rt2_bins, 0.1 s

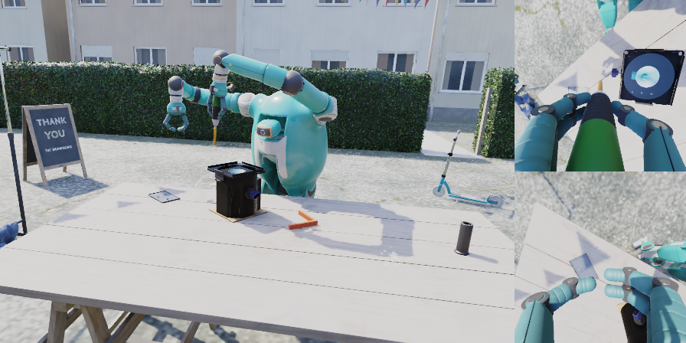R 394 -392 303, 1 -1 -100, -88 48 -1, 9, tips 0 -14 129, 12 13 130, -12 12 130. L 429 -68 417, -9 -21 -97, 16 96 -22, 26, tips 0 22 145, 12 -21 146, -12 -22 146. Base. Camera 1518 1059 587, -75 -61 -26, -64 77 3

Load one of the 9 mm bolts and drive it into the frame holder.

0 128 128 128 128 128 128 236 128 128 128 128 128 128 128 128 128 128 128 128 128 128 128 232 128 128 128 128 128 128 128 128 128 129 128 128
